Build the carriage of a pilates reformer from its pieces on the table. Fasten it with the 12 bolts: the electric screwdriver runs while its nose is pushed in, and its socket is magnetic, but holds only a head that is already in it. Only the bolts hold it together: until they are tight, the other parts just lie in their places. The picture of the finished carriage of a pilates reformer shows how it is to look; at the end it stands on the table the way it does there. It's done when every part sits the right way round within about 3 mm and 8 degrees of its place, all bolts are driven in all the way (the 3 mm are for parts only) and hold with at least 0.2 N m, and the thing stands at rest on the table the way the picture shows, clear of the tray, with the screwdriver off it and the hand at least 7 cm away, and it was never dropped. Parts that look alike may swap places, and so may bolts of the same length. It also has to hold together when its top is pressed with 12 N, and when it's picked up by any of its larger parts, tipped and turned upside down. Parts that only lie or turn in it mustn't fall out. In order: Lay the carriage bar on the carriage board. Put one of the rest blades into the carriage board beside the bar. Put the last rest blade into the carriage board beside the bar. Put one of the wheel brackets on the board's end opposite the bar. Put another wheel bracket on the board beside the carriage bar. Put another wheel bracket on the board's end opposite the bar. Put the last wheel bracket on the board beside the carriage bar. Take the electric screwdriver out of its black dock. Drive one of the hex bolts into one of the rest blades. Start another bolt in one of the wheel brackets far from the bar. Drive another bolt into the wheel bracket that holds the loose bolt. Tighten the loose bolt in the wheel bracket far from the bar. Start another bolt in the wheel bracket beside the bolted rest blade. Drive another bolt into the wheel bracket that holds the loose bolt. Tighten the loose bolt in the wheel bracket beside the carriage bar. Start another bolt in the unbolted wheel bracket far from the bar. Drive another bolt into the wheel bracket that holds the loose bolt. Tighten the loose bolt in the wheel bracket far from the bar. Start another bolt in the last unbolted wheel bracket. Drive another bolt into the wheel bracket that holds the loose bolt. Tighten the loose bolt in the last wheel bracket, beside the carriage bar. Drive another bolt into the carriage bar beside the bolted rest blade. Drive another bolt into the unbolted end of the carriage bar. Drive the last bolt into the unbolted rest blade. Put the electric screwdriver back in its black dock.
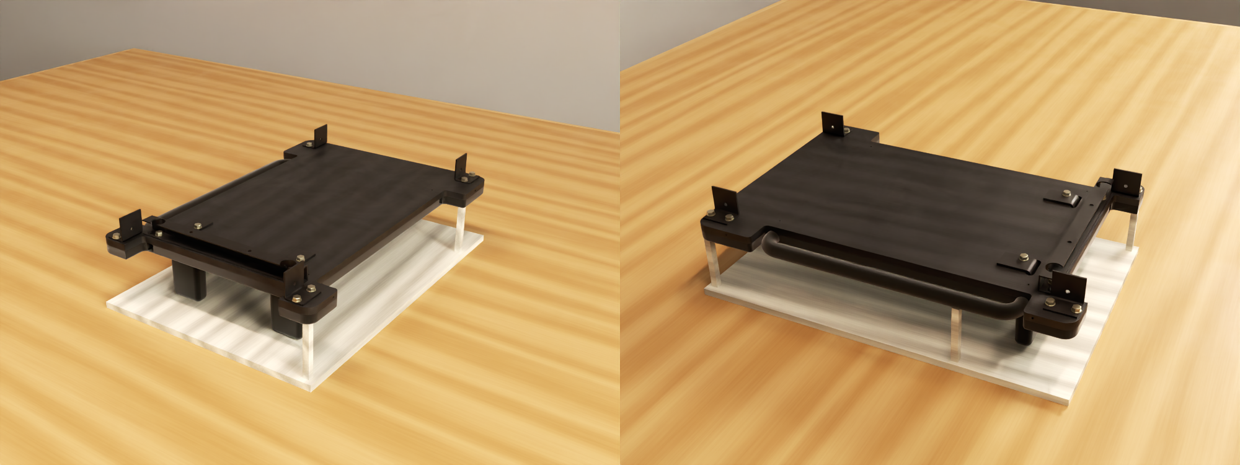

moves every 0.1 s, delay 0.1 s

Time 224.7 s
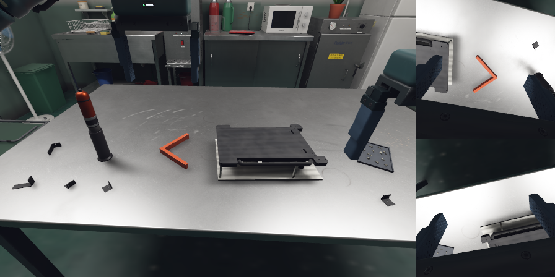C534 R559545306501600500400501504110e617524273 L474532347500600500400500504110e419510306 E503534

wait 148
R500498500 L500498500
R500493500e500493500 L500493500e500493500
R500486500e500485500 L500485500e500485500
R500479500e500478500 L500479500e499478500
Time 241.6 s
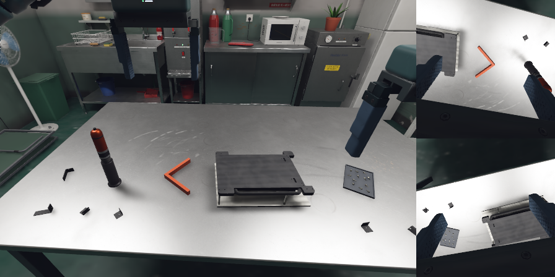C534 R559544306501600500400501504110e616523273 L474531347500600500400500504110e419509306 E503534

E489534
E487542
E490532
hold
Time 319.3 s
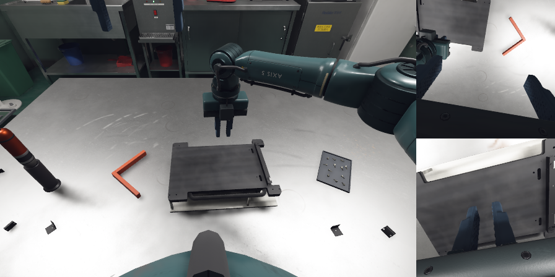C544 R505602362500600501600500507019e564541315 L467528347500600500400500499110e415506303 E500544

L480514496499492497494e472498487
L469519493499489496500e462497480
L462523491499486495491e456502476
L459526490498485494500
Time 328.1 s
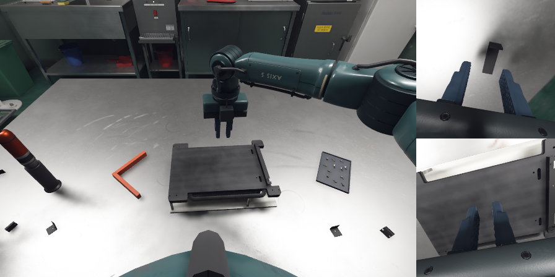C544 R505603362500600501600500507019e564541315 L324635307500600500529500404037e362545251 E500544

L504517497500499500497
L502514498
L501511499500500500497
L500506500
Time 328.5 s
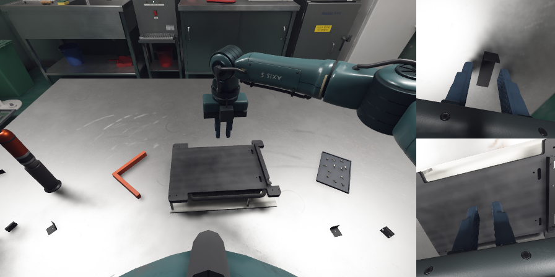C544 R505603362500600501600500507019e564541315 L325641306500600500530500405031e362546253 E500544

L500502500500500500497
hold
L500502500500500500497
hold
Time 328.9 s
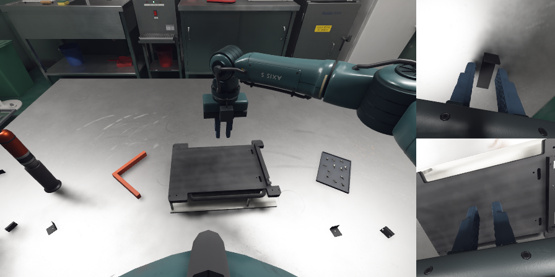C544 R505603362500600501600500507019e564541315 L325642306500600500530500404025e362547253 E500544

L500502500500500500497
hold
L500502500500500500497
hold
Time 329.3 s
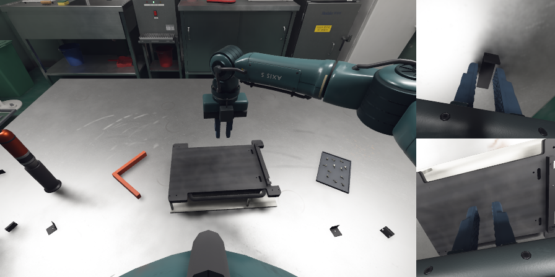C544 R505603362500600501600500507019e564541315 L325642306500600500530500404019e362547253 E500544

L500502500500500500497
hold
L500502500500500500497
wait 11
L500497500
L500488500
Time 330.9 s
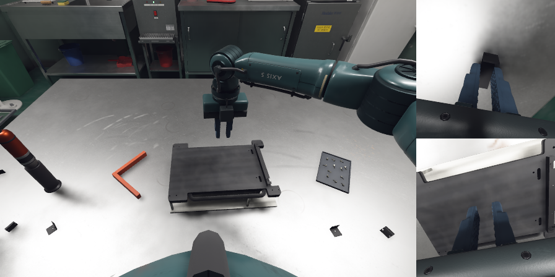C544 R505603362500600501600500507019e564541315 L325642306500600500529500404016e362547253 E500544

L502476501
L507468502501501499500
L516465506503502497500
L527466510505502494500
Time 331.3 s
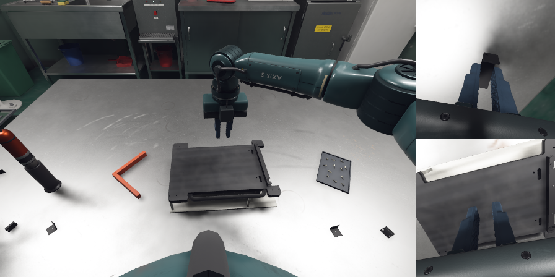C544 R505603362500600501600500507019e564541315 L327631307501600501529501404016e361543245 E500544

L536467514506503492500
L540467516507504491500
L540468516507504491500
L540468515507504491500
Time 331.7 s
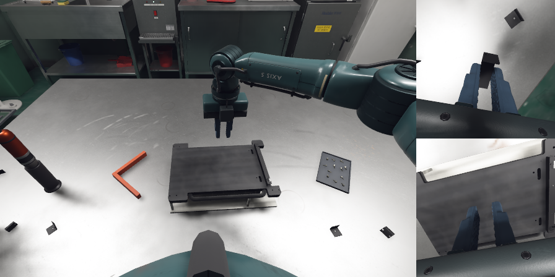C544 R505603362500600501600500507019e564541315 L343616313513599510524507403016e360542238 E500544

L542470515506504491500
L544473515506503491500
L546477516505503490500
L547480516505503490500
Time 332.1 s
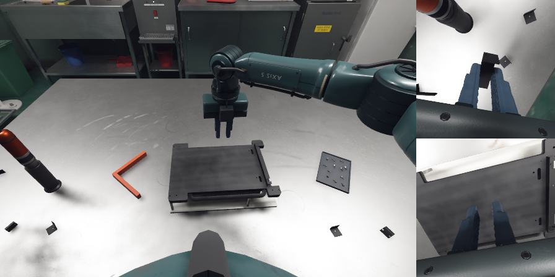C544 R505603362500600501600500507019e564541315 L362604320526595519521514403016e360541236 E500544

L548484517504503490500
L549487517504503491500
L548490517503502491500
L548491517503502490500
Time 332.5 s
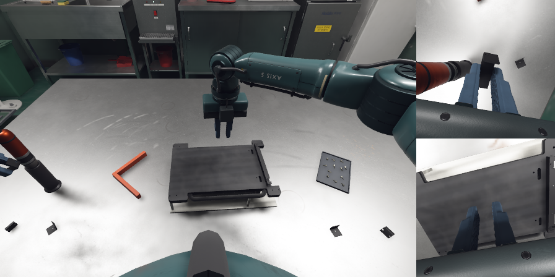C544 R505603362500600501600500507019e564541315 L380598326538590523519516403016e360541239 E500544

R497498499500504502504 L548491518503502490500
R492494498500511504500 L548490518503502491500
R486490497500519507503 L547489517503503491500e503497520
R479485496499526511500 L548489516503503491500
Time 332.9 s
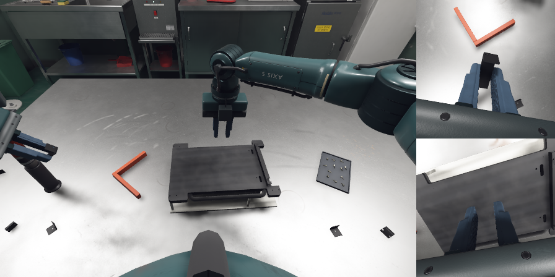C544 R503602361496600501600504496023e565541315 L403593335552582525518518403016e361541249 E500544

R475483494497530513504 L549492517502502490500e505496524
R474483494496532514500e505502499 L551497518502502490500
R474482495494533513503 L551503518501502490500e508501530
R474482494492533514500 L551510516500502489500
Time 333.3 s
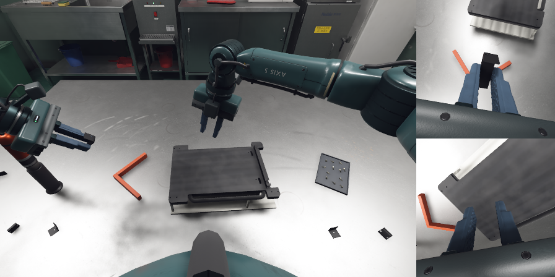C544 R493597358478597503586521452030e566543315 L425593343564573525517519403016e364543261 E500544

R474480494490531514504 L548513516500502489500e512506532
R475481494488531513500 L547516515500502489500
R474480495486531513504 L545517515499502489500
R474480495486529513500 L542517512498502490500
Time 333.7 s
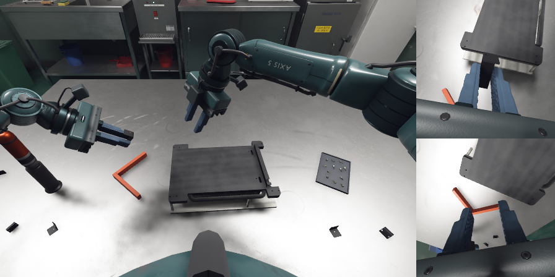C544 R481587356460592502549524416038e566542314 L447598350576561522517515403016e370546275 E500544

R475490495487524511500 L535515510499501491500
R476506497491516508500e492505501 L526511508500501493500
R479517499495508504500 L514506506
R485519499 L506503503500500499500
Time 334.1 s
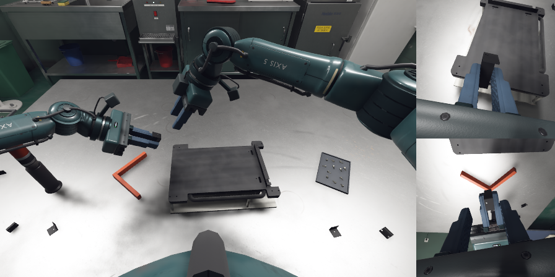C544 R471587354448585502518513403038e563546315 L461605354583552520516511402016e376553283 E500544

R491515499
hold
hold
hold
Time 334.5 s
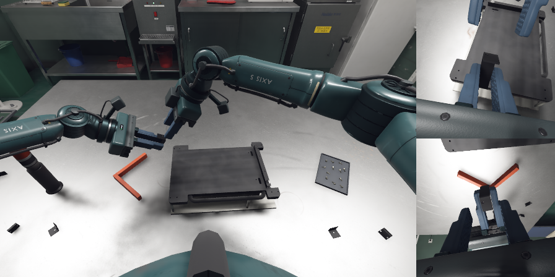C544 R467592353448585502517513402038e561548315 L462605354583552520516511402016e376553283 E500544

hold
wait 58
R500500500500500500489
R497504500
R493509500500501500489
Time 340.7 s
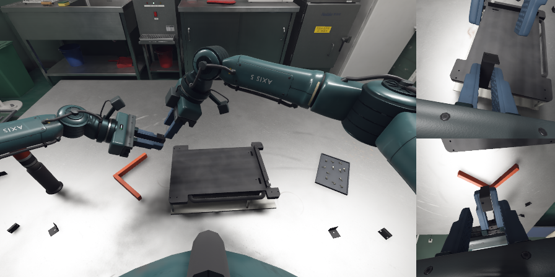C544 R467592353448585502517513402032e561548315 L461605354583552520516511402016e376553283 E500544

R492512500
R493511500
R494510499
R494509500
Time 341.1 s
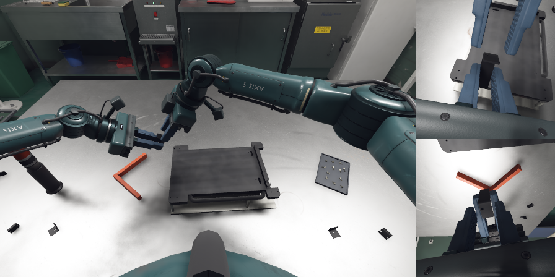C544 R464597353448585502516513402026e558550315 L461605354583552520516511402016e376553283 E500544

R496506501
hold
hold
R500500499500500501474
hold
